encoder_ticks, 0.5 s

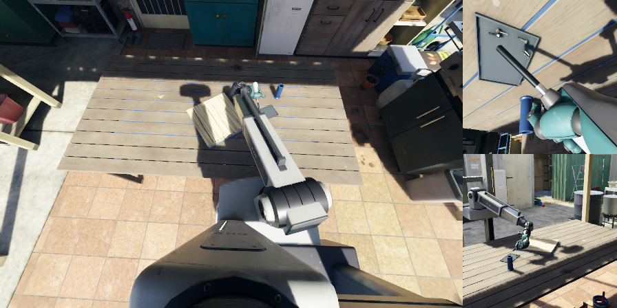R joints -15 71 169 -64 -65 -48, 732 -23 119, 25 -97 2, 47 10 -88, 0, tips 36 65 102, 18 32 74, 5 29 74, -8 26 68, -19 27 69. Torso joints 690. Base. Camera 10 173 884, 36 1 -93, 3 -100 0
1874,2857,169,1317,1312,1500,0,36,65,102,18,32,74,5,29,74,-8,26,68,-19,27,69,690,0,0,2048

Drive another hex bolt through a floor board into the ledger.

1874,2853,186,1457,1371,1238,0,34,67,100,20,32,74,5,29,74,-8,27,56,-18,27,49,690,0,0,2048
